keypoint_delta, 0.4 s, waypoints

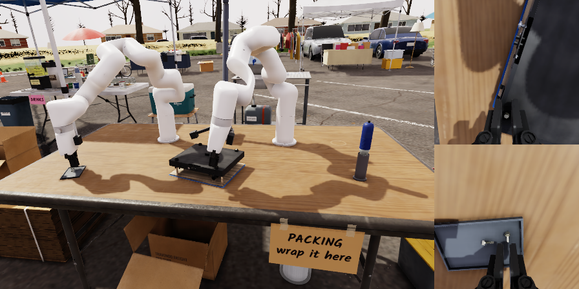R -678 482 1105, 3 100 1, -11 -1 99, 7. L -30 419 922, -22 97 5, 19 -1 98, 11. Camera 524, -2 36 93, 100 5 0

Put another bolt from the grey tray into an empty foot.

R501508503500500494497501503 L500500500
